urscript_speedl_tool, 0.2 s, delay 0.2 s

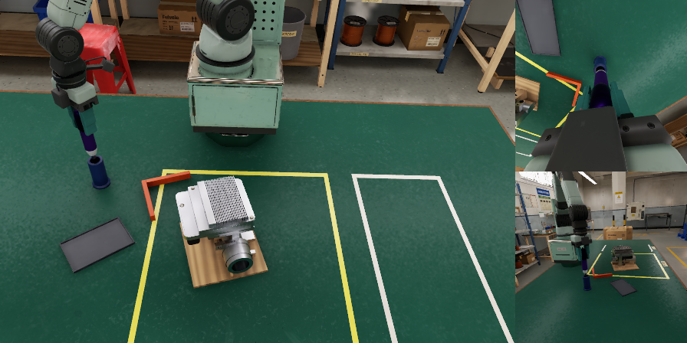R -384 669 828, 0 100 0, -78 -1 62, 35. Camera 869, 3 70 72, 100 -5 0

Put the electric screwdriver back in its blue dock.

speedl(in_tool([0.004, -0.004, 0.044, 0.00, 0.00, 0.00]), a=5)
rq_move(183)
